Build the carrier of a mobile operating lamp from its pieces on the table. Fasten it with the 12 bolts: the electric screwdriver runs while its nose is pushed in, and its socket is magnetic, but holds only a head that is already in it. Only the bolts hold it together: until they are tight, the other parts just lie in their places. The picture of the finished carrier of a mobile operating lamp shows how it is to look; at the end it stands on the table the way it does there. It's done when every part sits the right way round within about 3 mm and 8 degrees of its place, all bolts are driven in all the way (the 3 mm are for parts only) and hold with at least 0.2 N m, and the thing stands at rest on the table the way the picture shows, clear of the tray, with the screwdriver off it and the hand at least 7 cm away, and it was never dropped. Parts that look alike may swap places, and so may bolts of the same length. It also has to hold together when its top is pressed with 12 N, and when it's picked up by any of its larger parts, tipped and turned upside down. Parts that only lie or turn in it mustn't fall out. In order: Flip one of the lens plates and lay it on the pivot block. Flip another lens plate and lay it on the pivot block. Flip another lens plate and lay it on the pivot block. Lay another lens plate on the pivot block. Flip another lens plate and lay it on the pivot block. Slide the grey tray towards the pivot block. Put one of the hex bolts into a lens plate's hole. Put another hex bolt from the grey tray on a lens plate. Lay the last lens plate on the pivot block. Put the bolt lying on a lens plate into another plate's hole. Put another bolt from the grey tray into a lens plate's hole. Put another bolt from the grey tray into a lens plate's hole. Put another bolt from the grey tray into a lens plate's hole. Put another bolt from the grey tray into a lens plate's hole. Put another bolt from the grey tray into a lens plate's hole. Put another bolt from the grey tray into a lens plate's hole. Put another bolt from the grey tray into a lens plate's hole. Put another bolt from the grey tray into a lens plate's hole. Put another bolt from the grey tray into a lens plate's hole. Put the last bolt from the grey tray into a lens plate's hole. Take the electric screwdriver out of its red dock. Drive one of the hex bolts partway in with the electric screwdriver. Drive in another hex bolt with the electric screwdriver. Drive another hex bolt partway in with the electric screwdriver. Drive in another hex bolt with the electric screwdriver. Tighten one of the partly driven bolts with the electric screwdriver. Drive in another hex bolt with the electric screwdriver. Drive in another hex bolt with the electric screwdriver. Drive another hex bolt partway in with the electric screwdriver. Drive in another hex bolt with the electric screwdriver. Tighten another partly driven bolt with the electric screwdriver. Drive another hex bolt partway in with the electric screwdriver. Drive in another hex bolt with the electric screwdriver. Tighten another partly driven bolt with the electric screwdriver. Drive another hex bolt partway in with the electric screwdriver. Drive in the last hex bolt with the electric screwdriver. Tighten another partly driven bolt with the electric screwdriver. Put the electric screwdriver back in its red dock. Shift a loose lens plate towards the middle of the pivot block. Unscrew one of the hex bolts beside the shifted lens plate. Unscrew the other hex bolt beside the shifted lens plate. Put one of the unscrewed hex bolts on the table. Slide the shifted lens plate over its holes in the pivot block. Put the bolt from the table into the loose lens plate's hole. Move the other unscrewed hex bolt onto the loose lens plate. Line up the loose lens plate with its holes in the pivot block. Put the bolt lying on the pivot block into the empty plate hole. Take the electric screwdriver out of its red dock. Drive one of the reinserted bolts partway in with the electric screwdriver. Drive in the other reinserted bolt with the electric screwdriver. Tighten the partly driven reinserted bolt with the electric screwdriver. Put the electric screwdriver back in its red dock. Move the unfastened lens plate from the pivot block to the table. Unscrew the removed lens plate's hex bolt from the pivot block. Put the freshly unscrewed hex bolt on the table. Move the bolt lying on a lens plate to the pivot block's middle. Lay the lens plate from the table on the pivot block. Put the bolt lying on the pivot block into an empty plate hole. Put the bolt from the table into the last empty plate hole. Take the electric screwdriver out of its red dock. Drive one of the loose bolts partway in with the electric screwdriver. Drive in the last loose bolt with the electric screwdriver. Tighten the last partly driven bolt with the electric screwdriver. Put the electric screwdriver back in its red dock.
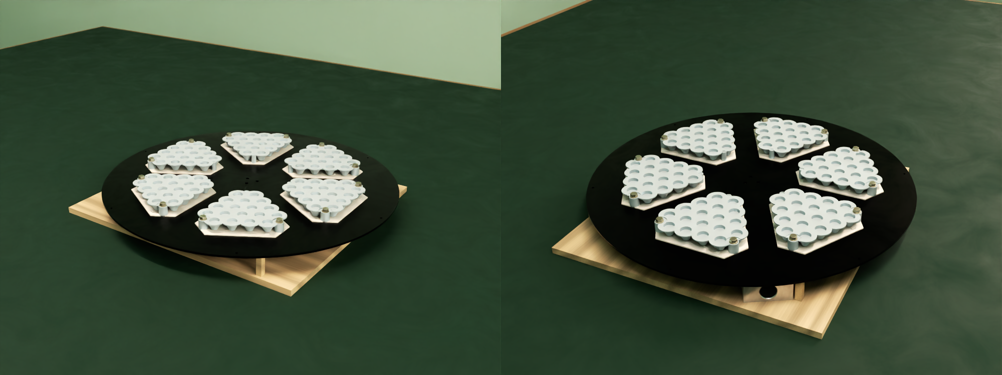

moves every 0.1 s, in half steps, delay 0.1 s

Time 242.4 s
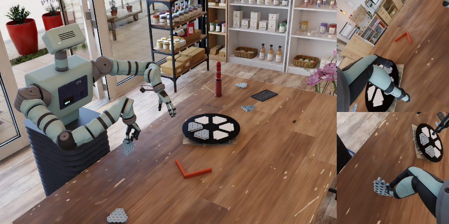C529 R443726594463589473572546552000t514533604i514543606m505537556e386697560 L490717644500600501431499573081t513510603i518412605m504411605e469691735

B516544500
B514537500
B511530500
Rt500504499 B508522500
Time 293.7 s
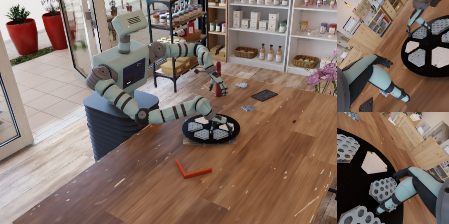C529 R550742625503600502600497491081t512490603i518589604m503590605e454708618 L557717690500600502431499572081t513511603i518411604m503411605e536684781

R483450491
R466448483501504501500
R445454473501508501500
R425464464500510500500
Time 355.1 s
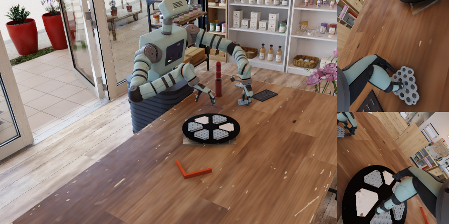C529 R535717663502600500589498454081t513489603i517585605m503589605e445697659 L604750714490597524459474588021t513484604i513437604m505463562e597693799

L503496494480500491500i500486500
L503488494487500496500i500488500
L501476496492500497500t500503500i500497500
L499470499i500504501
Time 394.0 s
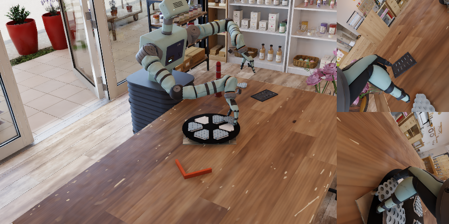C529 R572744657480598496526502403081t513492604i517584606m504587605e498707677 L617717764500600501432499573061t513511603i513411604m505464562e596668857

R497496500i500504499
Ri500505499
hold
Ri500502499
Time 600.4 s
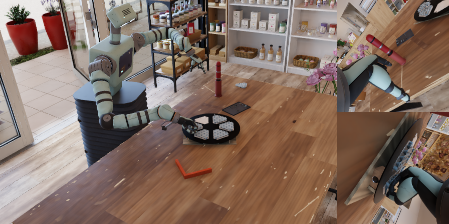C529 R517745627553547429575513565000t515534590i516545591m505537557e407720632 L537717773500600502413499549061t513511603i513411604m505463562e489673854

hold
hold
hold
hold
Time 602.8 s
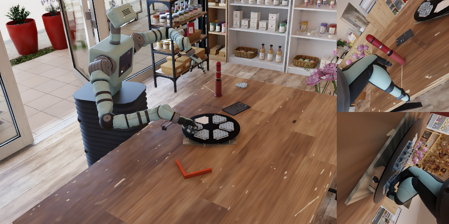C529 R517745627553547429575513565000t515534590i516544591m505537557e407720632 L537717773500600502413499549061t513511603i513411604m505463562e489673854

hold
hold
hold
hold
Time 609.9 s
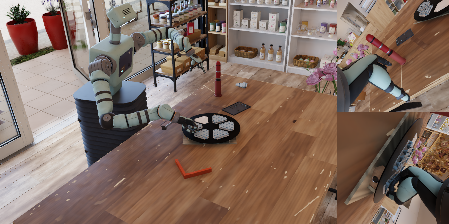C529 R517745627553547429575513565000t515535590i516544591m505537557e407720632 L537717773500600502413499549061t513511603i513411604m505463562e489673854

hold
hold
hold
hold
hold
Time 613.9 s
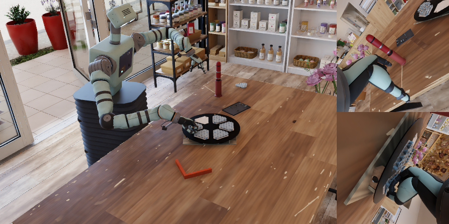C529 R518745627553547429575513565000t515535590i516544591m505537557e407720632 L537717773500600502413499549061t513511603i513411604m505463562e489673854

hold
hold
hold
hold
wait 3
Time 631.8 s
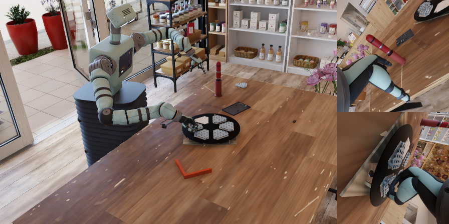C529 R518743626558559444563512577000t515535589i516544591m505537557e409708624 L537717773500600502413499549061t513511603i513411604m505463562e489673854

R497496497507488493500
R499496499504490496500
R497496500504492496500
hold
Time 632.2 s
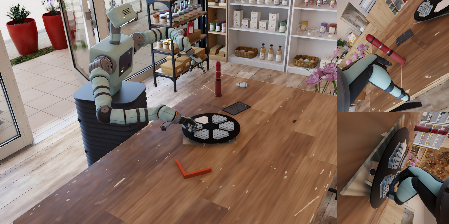C529 R518743626565559451557506582000t515535589i516544591m505537557e407705621 L537717773500600502413499549061t513511603i513411604m505463562e489673854

hold
hold
hold
hold
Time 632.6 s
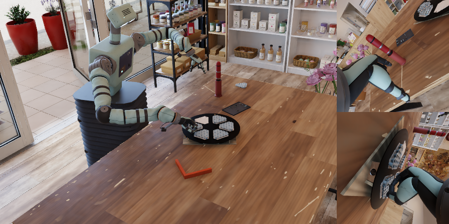C529 R518743626565559452556505582000t515535589i516544591m505537557e407704621 L537717773500600502413499549061t513511603i513411604m505463562e489673854

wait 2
Rm500500501
R497498503500498500500
R499496501
Rt500500501m500500501
Ri500501500
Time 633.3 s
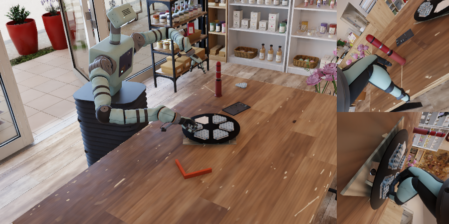C529 R518743626565559452556505583000t515535590i516544591m505537558e407704621 L537717773500600502413499549061t513511603i513411604m505463562e489673854

R499496501m500500501
hold
R499494501m500500501
Ri500499500
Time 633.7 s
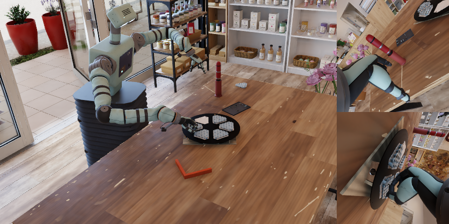C529 R518742626565559452556505583000t515535590i516545591m505537559e407704621 L537717773500600502413499549061t513511603i513411604m505463562e489673854

hold
R497498500
hold
hold
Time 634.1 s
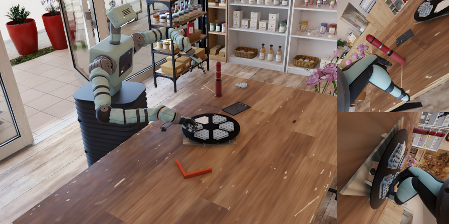C529 R518742626565559452556505583000t515535590i516544591m505537559e407704621 L537717773500600502413499549061t513511603i513411604m505463562e489673854

R499496501
hold
Rt500501499
R499498501499500499500i500499500
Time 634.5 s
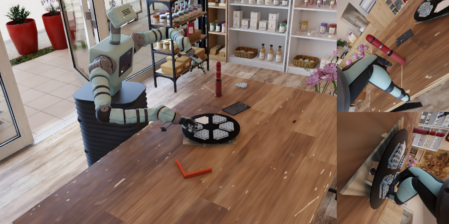C529 R518742626565559452556505583000t515535590i516544591m505537559e407704621 L537717773500600502413499549061t513511603i513411604m505463562e489673854

R499498504494500497500
R499498504490500496500m500500499
R499496504489500494500
R497496503490498493500
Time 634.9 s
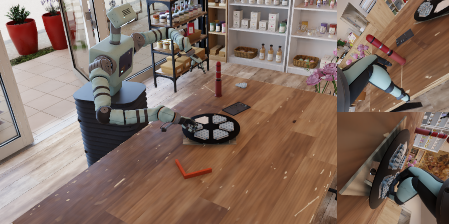C529 R518742626567554449556509583000t515535590i516544591m505537559e406706622 L537717773500600502413499549061t513511603i513411604m505463562e489673854

R497498503490498493500
R497498503492500494500
R499496501494500497500
hold
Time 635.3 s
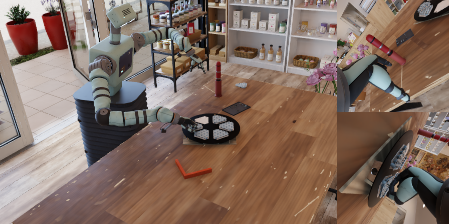C529 R518742627570548447555511582000t515535590i516544591m505537558e405709623 L537717773500600502413499549061t513511603i513411604m505463562e489673854

hold
hold
hold
hold
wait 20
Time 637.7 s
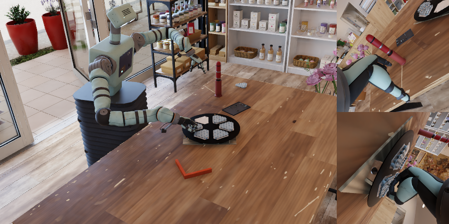C529 R518742626570548446555511582000t515535590i516544591m505537558e405709623 L537717773500600502413499549061t513511603i513411604m505463562e489673854

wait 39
R499498501500502497500
R496498501503504494500
R496500501509504492500
R496502501509506489500
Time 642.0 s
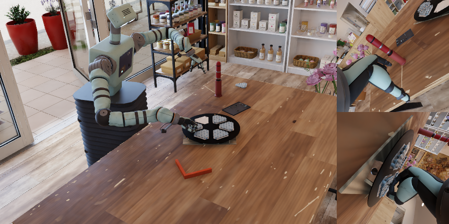C529 R518742627570547446557508582000t515535590i516544591m505537558e404711625 L537717773500600502413499549061t513511603i513411604m505463562e489673854

R496500501507506490500
R496498501504504493500
hold
hold
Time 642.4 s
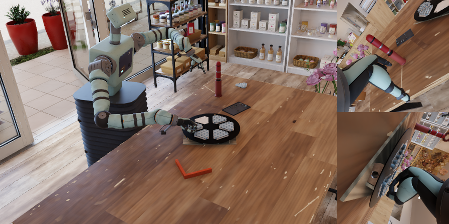C529 R518743627571545446560501580000t515535590i516544591m505537558e402715627 L537717773500600502413499549061t513511603i513411604m505463562e489673854

hold
hold
hold
hold
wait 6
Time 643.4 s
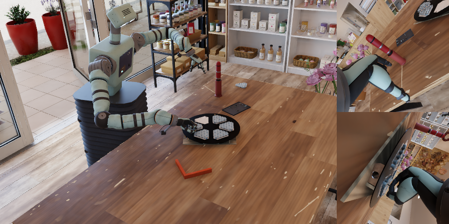C529 R518743627571545446560501580000t515535590i516544591m505537558e402715627 L537717773500600502413499549061t513511603i513411604m505463562e489673854

hold
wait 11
R497498500
R497500500
R499500499
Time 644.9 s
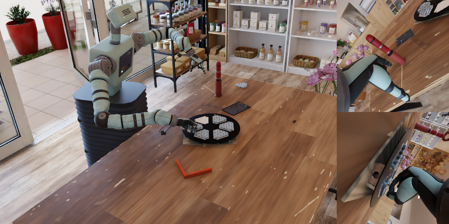C529 R518743627571545446560501580000t515535590i516544591m505537558e402715627 L537717773500600502413499549061t513511603i513411604m505463562e489673854

R500500500
hold
R500498500
hold
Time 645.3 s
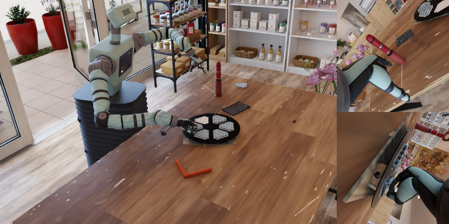C529 R518744626571545446560501580000t515535590i516544591m505537558e403715627 L537717773500600502413499549061t513511603i513411604m505463562e489673854

R501496501
R501498501501500499500
R500498500500500494500
R497498500499500490500
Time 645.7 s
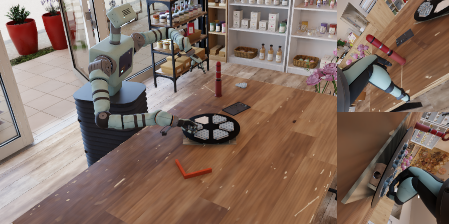C529 R519744626572544446560500580000t515535590i516544591m505537558e403715627 L537717773500600502413499549061t513511603i513411604m505463562e489673854

R496498501500500486500
R496498501500500486500
R494500500499500484500
R494498500499500484500
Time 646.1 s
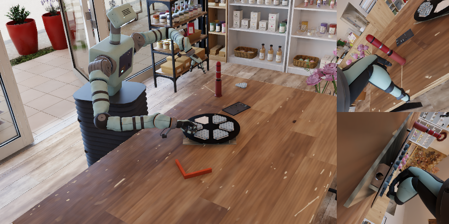C529 R518744626576536446560493580000t515535590i516544591m505537558e400719630 L537717773500600502413499549061t513511603i513411604m505463562e489673854

R494498503500500489500
R496498501499500493500
R497498500499500496500
hold
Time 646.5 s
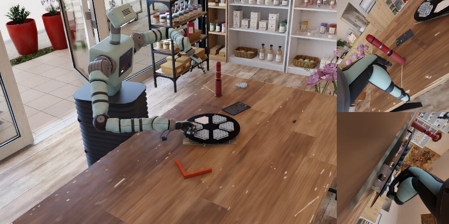C529 R518744626578531446559490580000t515535590i516544591m505537558e399721631 L537717773500600502413499548061t513511603i513411604m505463562e489673854

hold
hold
hold
hold
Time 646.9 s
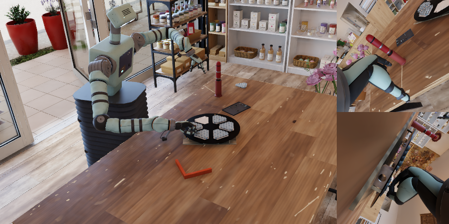C529 R518744626578531446559490580000t515535590i516544591m505537558e399721631 L537717773500600502413499549061t513511603i513411604m505463562e489673854

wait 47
Rt500502499i500498499
Rt501508496i502493496
R499494501t502515490i503486490m500500499
R496486501t503520486i503482485m500500497
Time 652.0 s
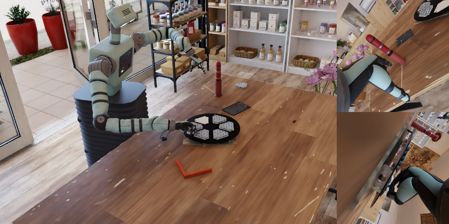C529 R518744626578531446559490580000t515536590i519543591m505537558e399721631 L537717773500600502413499549061t513511603i513411604m505463562e489673854

R493478501t503520485i501483486
R491472506t505520485i503482485
R493470507i504481484m500500498
R494472506t505517487i504483487m500500498
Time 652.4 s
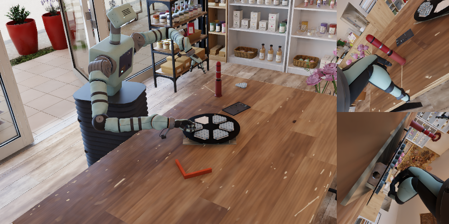C529 R516740627578531446559490580000t513537590i516543591m505537555e397720631 L537717773500600502413499549061t513511603i513411604m505463562e489673854

R494480503t504515490i503486490
Rt504513492i503488491m500501500
R499494501t503511493i502490492m500500501
Rt503510494i502490493m500500502
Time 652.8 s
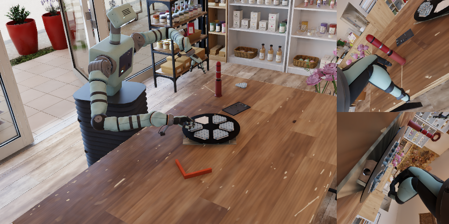C529 R516737627578531446559490580000t513537591i516542592m505538554e397720630 L537717773500600502413499548061t513511603i513411604m505463562e489673854

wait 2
Rt503510494m500500501
Rt503508495i501492495m500500501
Rm500500501
Rt503510494i502491493m500500501
Rt503509494i501491494
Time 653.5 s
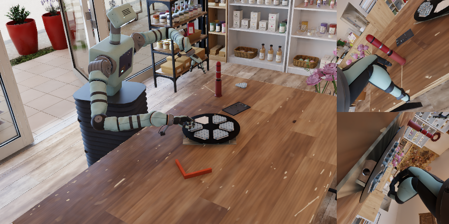C529 R516737628578531446559490580000t514537591i517542592m505537556e397720630 L537717773500600502413499549061t513511603i513411604m505463562e489673854

hold
Rt503508495i502492494
Rt503509494i502491493
Rt503510494
Ri502490493
hold
Rt503508495i502492494
Rt503507496i501493495
hold
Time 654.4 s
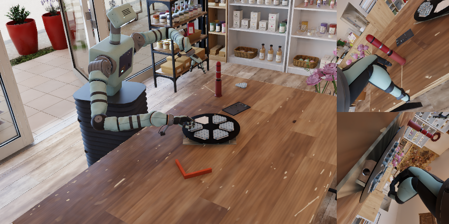C529 R516737628578531446559490580000t513537591i516542592m506537557e397720630 L537717773500600502413499549061t513511603i513411604m505463562e489673854

Rt503508495i502492494
Rt503510493i502490493
hold
Rt504511493i503489492
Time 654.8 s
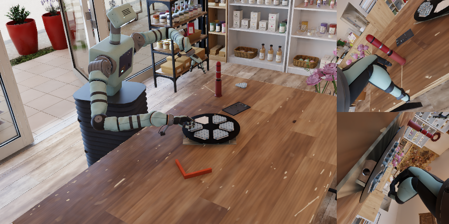C529 R516737628578531446559490580000t513537591i516542592m506537557e397720630 L537717773500600502413499549061t513511603i513411604m505463562e489673854

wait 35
R497488500t503508494i502492494
R499474501501502501500t502500497i500499497m500500502
R493462504506504503500t502492499i499507499m500501503
R484458504511508506500t502490500i499510500
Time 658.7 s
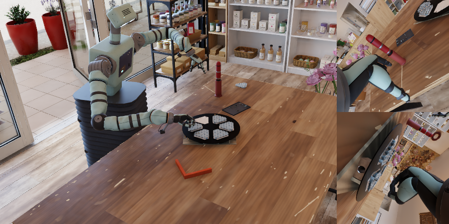C529 R515732628577533445560489579000t513536589i516544591m506537558e397719630 L537717773500600502413499549061t513511603i513411604m505463562e489673854

R476464507517514509500m500500502
R470476512524518510500
R467482512527520510500m500500501e497534531
R466486511527520513500m500499502
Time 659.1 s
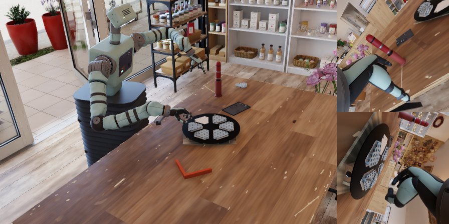C529 R509727630567548443571481568005t515527590i515552592m506537560e395724634 L537717773500600502413499548061t513511603i513411604m505463562e489673854

R467486510527520513500
R469486508527522513500
R469488508528522514500
R469488508530520513500
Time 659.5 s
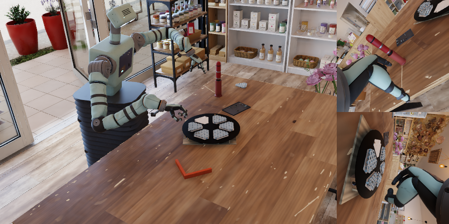C529 R502725632552566446583477551005t515527590i515552592m506536562e395727637 L537717773500600502413499549061t513511603i513411604m505463562e489673854

R469488508528520512500
R470486510527522513500
R467486510527522513500
R466486508527520513500
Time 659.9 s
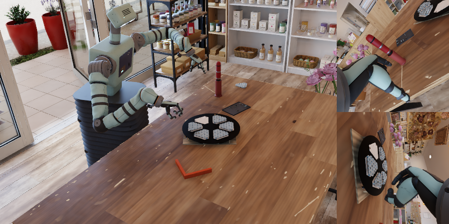C529 R494723635537581455592476532005t515527590i515552592m506536562e396728638 L537717773500600502413499549061t513511603i513411604m505463562e489673854

R466486508528520514500
R466486508528520514500e514494494
R467488507527520513500
R469488508527520513500
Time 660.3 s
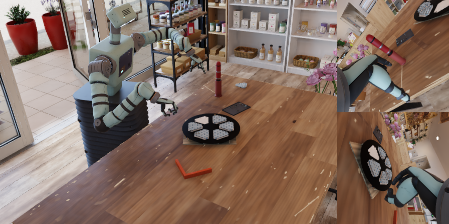C529 R487721637522593469597481513005t515527590i515552592m506536562e398727637 L537717773500600502413499549061t513511603i513411604m505463562e489673854

R467488510528520514500
R466488508528520514500
R467488507528520514500
R467490507527520513500
